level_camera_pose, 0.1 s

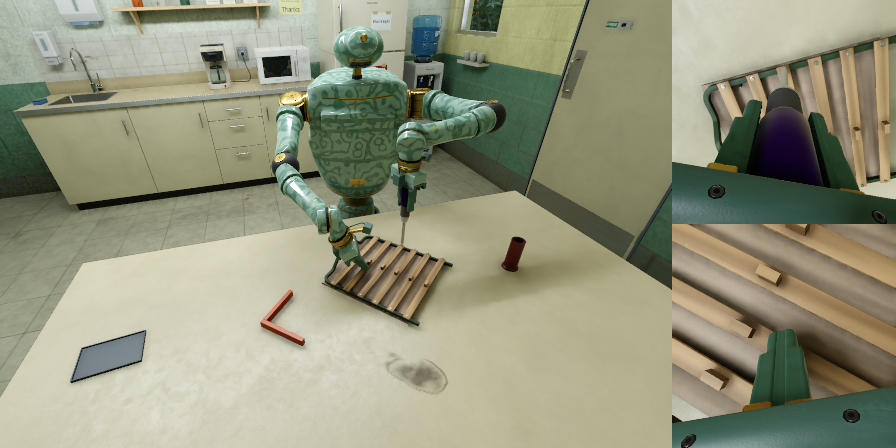R 65 658 749, 50 86 5, 10 0 -100, 0. L 201 514 870, 1 100 -1, 46 -1 -89, 36. Base. Camera 692, -2 55 83, 100 3 0
R516664437550586505510500400000 L550628468501600499546499411036 B500500500

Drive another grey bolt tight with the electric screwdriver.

R516666438550587505510500400000 L550629467501600499546499411026
